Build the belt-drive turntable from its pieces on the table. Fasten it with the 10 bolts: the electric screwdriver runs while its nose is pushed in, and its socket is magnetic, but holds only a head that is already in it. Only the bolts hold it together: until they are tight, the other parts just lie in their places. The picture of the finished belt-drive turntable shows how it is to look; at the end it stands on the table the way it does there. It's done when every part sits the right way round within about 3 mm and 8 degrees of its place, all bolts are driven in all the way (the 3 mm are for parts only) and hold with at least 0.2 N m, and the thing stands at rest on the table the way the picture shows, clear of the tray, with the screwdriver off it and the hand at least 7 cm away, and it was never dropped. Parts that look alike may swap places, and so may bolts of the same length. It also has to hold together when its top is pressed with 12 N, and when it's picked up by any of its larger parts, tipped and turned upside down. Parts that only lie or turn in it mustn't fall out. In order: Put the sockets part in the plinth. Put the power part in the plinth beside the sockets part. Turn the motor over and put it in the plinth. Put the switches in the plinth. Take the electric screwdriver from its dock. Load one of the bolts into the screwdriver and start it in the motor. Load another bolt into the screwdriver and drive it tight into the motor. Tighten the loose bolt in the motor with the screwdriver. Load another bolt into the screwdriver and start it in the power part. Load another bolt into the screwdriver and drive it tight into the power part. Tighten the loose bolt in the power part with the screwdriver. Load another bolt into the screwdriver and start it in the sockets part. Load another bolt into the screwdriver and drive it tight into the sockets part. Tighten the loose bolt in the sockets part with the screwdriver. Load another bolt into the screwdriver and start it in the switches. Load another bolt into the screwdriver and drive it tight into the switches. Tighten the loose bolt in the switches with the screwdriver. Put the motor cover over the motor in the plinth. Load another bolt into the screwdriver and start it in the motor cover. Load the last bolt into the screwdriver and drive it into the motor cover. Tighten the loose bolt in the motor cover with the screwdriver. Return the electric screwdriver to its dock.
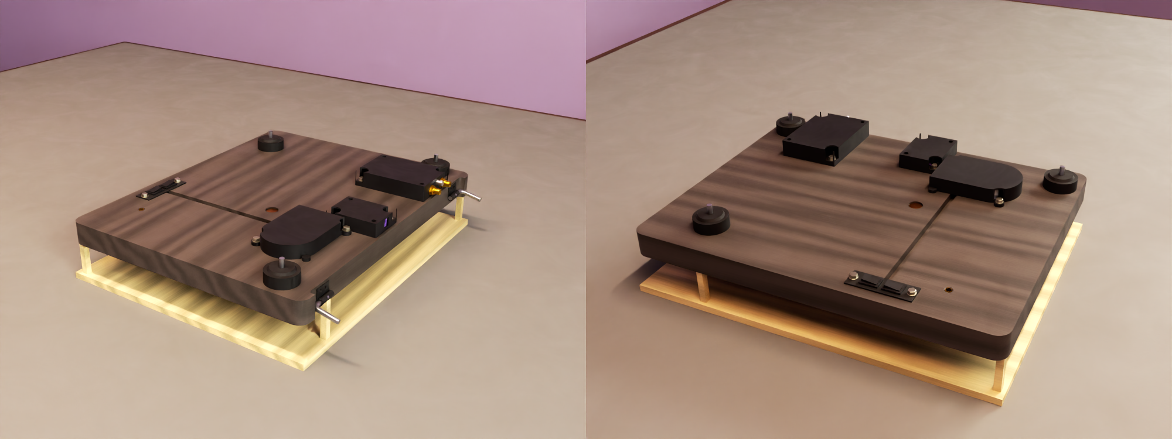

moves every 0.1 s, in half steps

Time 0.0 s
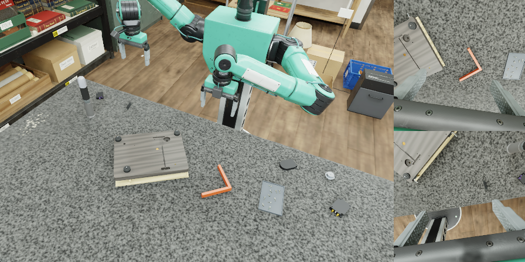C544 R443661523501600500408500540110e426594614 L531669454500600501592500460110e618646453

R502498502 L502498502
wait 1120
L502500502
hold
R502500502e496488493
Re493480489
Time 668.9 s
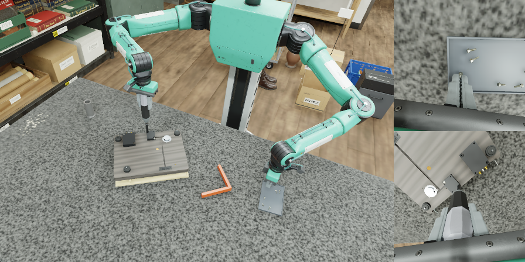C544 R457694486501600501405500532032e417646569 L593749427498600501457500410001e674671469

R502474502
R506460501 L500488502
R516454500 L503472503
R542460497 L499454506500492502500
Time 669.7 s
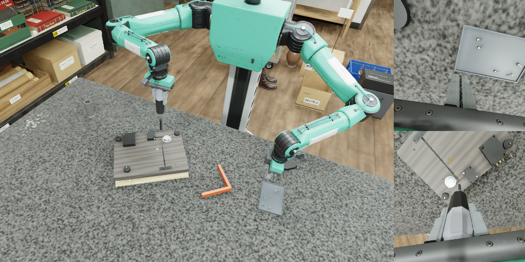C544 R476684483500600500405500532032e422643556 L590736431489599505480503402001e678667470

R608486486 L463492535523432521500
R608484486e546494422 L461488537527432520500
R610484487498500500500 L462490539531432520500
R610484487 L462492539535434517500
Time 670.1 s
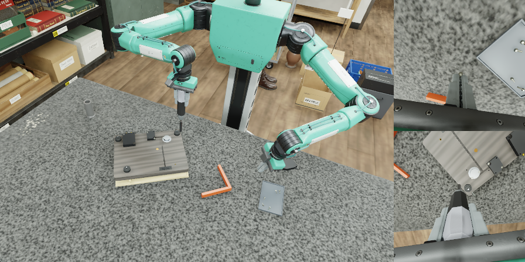C544 R499682479500600500405500532032e431642540 L582734438470594514527522406001e681671474

R609482485 L461490537538436516500e504512509
R608484486 L461492537540438513500
R606486488 L463490537544438513500
R598486490e568490439 L463490537546440512500
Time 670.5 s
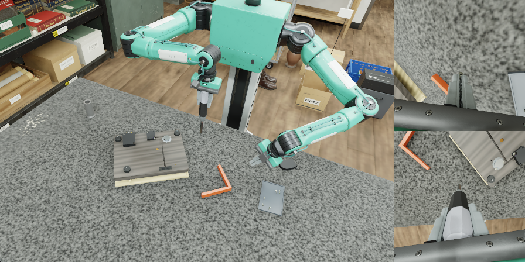C544 R522679476500600500405500532032e445641524 L574733445453585522561550438001e682674476

R584488491 L463490537548442512500
R566490493 L461490537551446509500
R546494496 L461490537555448508500
R530492497 L461486536557450508500
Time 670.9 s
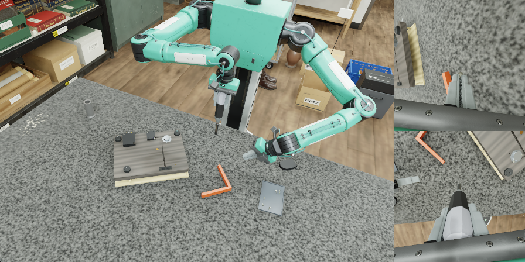C544 R536678474500600500405500532032e456640516 L567731452439574528572567481001e683677479

R520494499 L461488537559452507500
R515496501 L463488537561456505500
R511496502 L463488537562458504500
L463488535564462504500e493526506
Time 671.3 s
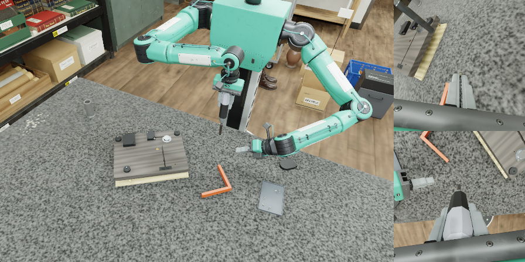C544 R540678473500600500405500532032e459640514 L558729460424555534565564541001e683682482

Re502496498 L463488535566466503500
R498496502 L465488535570468501500e490530509
L465486537572472500500
L467484534566476501500
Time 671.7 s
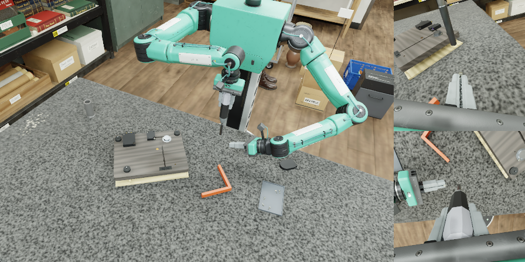C544 R541678473500600500405500532032e459638514 L551726466415536538550533580001e681688484

L467492534558482501500
L469490526545488500500
L470492521531492499500
L475494518518496500500
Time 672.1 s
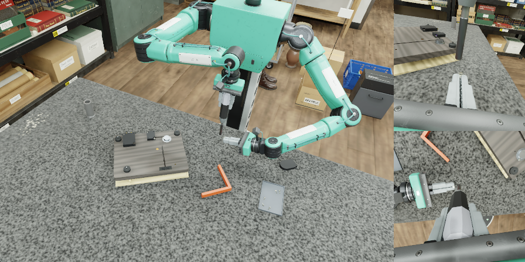C544 R541678473500600500405500532032e459638514 L544725472411522539541503591001e678693486

L479494515
L486494509
L489496507
hold
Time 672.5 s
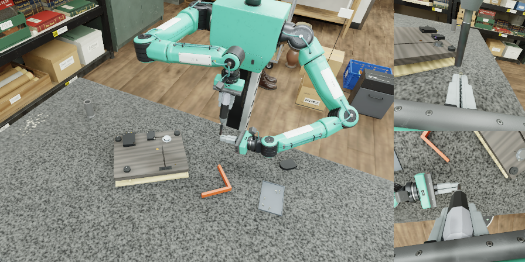C544 R541678473500600500405500532032e459638514 L541724474411521540540500591001e676695485

L497498503
hold
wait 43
L498496500
L495492497
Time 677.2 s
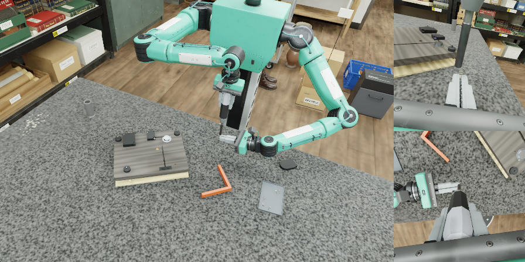C544 R541678473500600500405500532032e459638514 L541724474411521539540500591001e675695485

L492488494
L495488495
L498488498
L500490500
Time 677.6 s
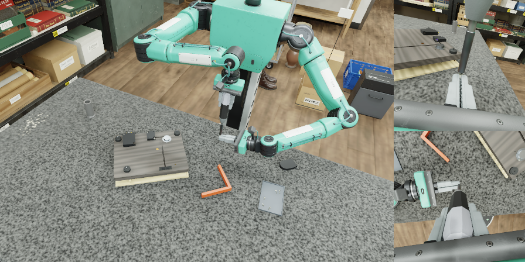C544 R541678473500600500405500532032e459638514 L540722472411521539540500591001e675694484

L498490502
L499488504
L499486504
L497484503
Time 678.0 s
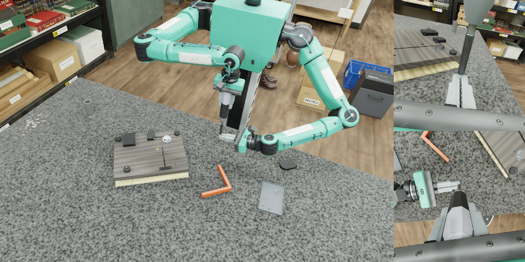C544 R541677473500600500405500532032e459638514 L540720472411522539540500592001e675693484

L497484503
L497486503
L498492502
L500500502e498502498
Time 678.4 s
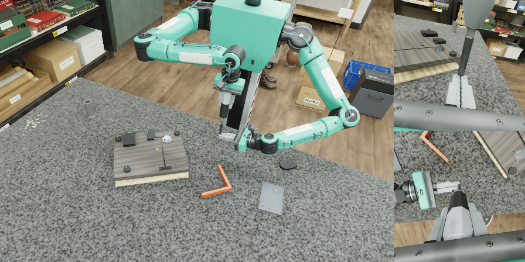C544 R541677473499600500405499532032e459638514 L540719472411522539540500591001e675692483

L502506502
hold
hold
hold
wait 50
